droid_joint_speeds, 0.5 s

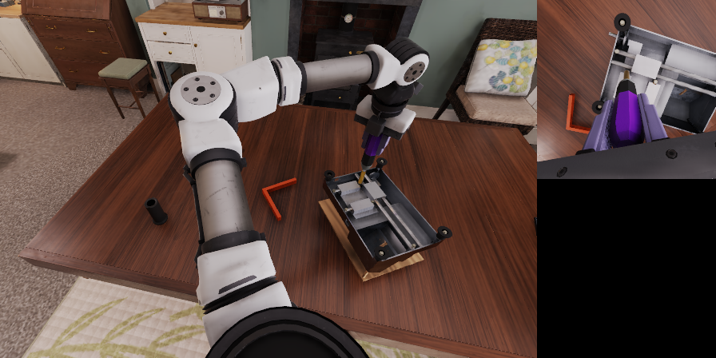R joints -34 106 87 96 79 83 -32, 772 -154 280, 14 -8 -99, -52 -86 0, 29. Torso joints 664. Base. Head 11 48. Camera 247 15 694, 66 13 -74, 19 -98 0

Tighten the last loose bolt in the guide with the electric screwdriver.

[0.12, 0.00, 0.04, -0.18, -0.06, 0.10, 0.07, 0.85, 0.000, 0.000, 0.000, 0.000, 0.00, 0.00]
